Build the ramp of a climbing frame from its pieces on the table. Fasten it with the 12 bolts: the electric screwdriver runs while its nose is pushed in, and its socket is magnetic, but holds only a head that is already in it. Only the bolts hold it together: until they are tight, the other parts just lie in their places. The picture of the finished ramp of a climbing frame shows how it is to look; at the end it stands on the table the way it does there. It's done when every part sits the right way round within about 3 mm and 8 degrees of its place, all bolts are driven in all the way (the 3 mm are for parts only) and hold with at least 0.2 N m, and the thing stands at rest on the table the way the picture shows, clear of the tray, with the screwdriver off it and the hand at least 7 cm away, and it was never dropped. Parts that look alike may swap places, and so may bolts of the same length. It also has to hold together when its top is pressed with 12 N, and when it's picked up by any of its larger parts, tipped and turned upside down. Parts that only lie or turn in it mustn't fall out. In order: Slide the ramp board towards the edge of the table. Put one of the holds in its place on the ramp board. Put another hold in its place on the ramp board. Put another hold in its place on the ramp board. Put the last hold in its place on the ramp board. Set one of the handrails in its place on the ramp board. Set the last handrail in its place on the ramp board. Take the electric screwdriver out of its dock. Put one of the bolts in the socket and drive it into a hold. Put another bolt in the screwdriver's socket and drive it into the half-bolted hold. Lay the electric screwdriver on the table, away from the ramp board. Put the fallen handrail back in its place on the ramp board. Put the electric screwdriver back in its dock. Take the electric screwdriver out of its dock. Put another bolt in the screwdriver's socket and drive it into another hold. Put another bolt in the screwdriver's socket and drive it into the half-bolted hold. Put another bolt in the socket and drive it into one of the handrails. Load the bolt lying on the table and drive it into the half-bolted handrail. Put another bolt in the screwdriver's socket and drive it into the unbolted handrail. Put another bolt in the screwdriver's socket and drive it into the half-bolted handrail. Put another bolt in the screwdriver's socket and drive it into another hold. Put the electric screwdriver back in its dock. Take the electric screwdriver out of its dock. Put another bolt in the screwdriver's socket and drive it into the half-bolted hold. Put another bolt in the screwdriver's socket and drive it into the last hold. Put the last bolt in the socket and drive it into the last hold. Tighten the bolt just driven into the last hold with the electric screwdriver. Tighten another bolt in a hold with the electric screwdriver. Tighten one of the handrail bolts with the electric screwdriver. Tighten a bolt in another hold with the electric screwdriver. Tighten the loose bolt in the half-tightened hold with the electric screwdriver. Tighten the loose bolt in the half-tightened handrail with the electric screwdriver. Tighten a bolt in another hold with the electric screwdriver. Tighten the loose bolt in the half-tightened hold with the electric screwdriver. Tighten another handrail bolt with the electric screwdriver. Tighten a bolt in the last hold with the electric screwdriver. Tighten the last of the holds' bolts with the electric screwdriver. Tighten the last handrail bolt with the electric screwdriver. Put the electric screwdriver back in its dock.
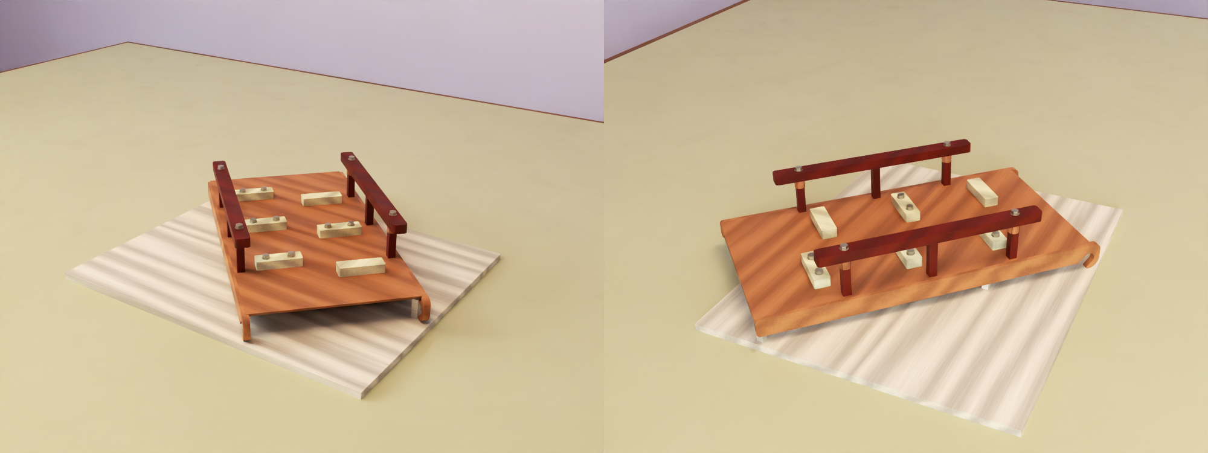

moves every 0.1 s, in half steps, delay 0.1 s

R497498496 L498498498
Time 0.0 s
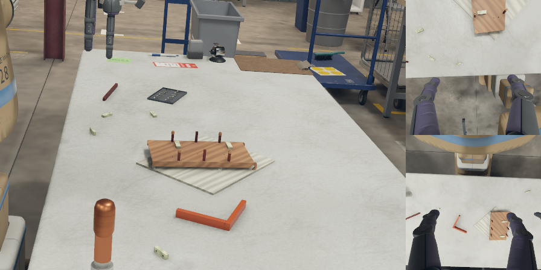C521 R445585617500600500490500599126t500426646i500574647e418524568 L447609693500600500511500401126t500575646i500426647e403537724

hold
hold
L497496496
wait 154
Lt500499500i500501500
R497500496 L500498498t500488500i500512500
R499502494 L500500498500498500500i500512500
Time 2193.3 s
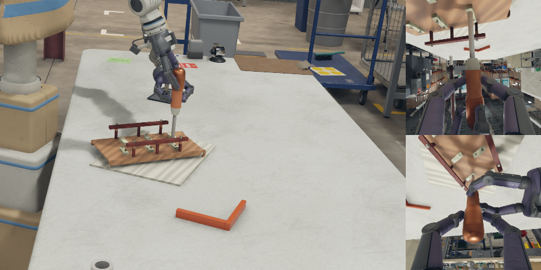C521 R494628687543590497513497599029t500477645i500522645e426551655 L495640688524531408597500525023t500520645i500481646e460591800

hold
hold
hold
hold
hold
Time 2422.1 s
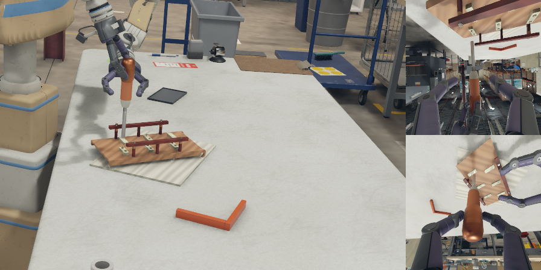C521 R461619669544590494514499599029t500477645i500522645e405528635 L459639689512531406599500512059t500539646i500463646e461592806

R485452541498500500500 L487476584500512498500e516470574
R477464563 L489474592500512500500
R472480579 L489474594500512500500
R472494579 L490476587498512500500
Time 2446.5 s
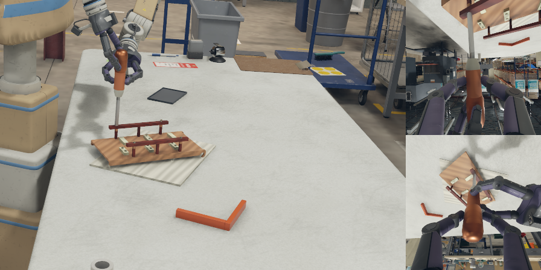C521 R454620691545589493514500599029t500476645i500522645e416524655 L455632692498531405600500498023t500520645i500481646e464586809

hold
Ri500469486
R496502501
hold
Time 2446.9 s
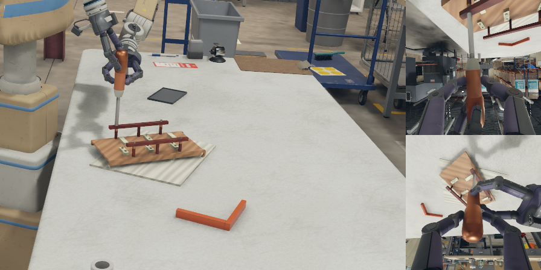C521 R454620691545589493514500599029t500476645i500522645e416524655 L455632692498531405600500498023t500520645i500481646e464586809

L498500498
hold
R498502502
hold
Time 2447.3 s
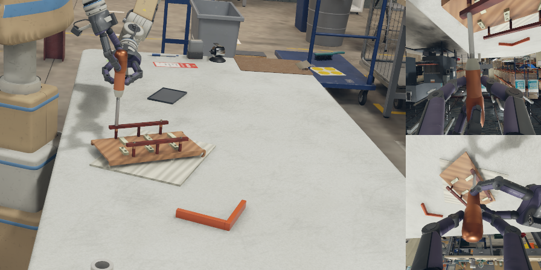C521 R454620691545589493514500599029t500476645i500522645e416524655 L455632692498531405600500498023t500520645i500481646e464586809

hold
L498498500
hold
hold
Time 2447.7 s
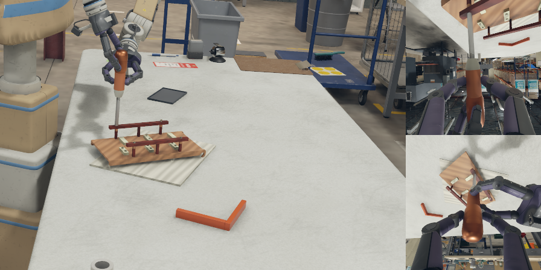C521 R454620691545589493514500599029t500476645i500522645e416524655 L455632692498531405600500498023t500520645i500481646e464586809

hold
hold
hold
hold
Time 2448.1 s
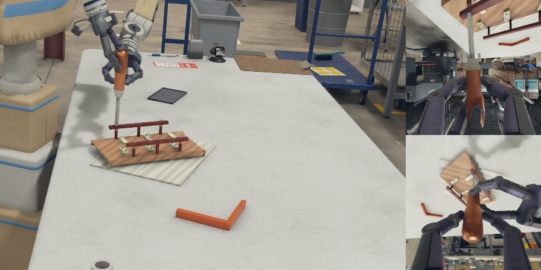C521 R454620691545589493514500599029t500476645i500522645e416524655 L455632692498531405600500498023t500520645i500481646e464586809

hold
hold
R496496501 L498494498
R496492501 L498488498
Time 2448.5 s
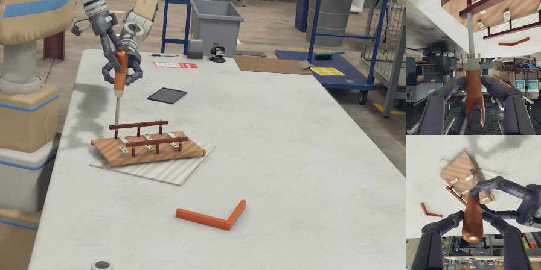C521 R454620691545589493514500599029t500476645i500522645e416524655 L455632692498531405600500498023t500520645i500481646e464586809

Rt500524490
R498496502 L498494500t500483494i500526488
Lt500494498i500510497
Lt500501500i500499500
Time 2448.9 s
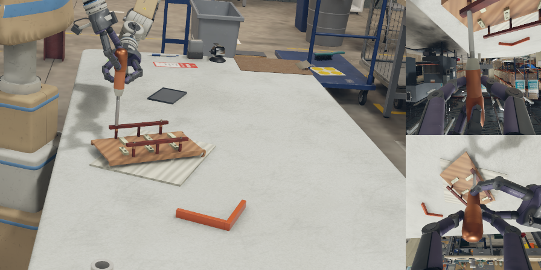C521 R454619691544589493514500599029t500477645i500522645e415523655 L455631692498531405600500498023t500520645i500481646e464585809

Lt500503500i500497500
Lt500504500i500495500
Lt500509500i500491500
Lt500507500
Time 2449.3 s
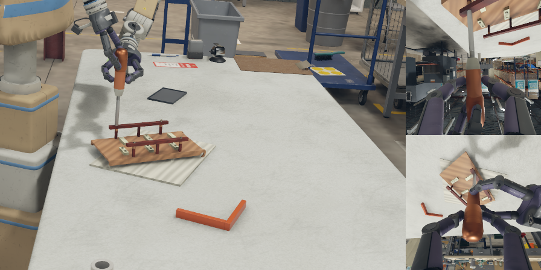C521 R454619691544589493514500599029t500477645i500522645e415523655 L455631692498531405600500498028t500523645i500478646e464585809

hold
Lt500505501i500493501
Lt500506501i500493501
hold
